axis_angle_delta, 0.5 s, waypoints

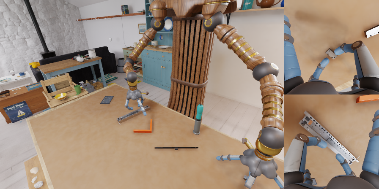R 549 -110 64, 0 1 -100, 98 -19 0, 48, tips 0 -33 163, 146 0 157, 0 34 163, -146 0 158. L 555 714 12, 0 -1 -100, -100 2 0, 32, tips 0 26 163, 146 0 157, 0 -26 163, -146 0 157. Base. Camera 1161 658 737, -59 -65 -49, -71 70 -7

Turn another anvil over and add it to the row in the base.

right position: 0.0 0.0 0.0; gripper: 4.7; thumb: 0.0 0.0 0.0; index: 0.0 0.0 0.0; middle: 0.0 0.0 0.0; ring: 0.1 0.0 0.1
left position: -0.1 0.0 -0.7; rotation: 0.81 -0.54 0.25 0.2; gripper: 3.0; thumb: 0.0 -0.2 0.0; index: 0.0 0.0 0.0; middle: 0.0 0.2 0.0; ring: 0.1 0.0 0.0
base: 0.0 0.0 0.0
